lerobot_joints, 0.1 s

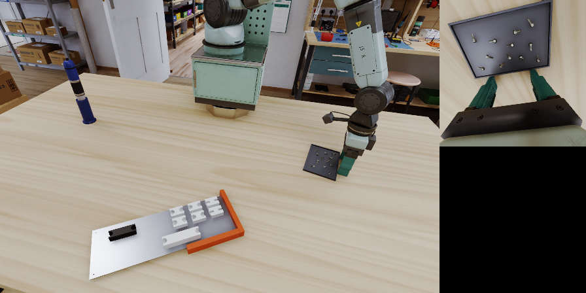R joints -57 64 1 87 -2 27 -17, 284 428 777, 1 2 -100, -97 24 0, 70. Camera 897 161 1247, -77 -16 -61, -23 97 3
{"j1.pos": -57.1, "j2.pos": 64.1, "j3.pos": 1.5, "j4.pos": 87.3, "j5.pos": -2.1, "j6.pos": 27.3, "j7.pos": -16.8, "grip.pos": 74}

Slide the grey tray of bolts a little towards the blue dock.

{"j1.pos": -56.8, "j2.pos": 63.2, "j3.pos": 1.2, "j4.pos": 90.2, "j5.pos": -2.3, "j6.pos": 26.4, "j7.pos": -16.9, "grip.pos": 74}
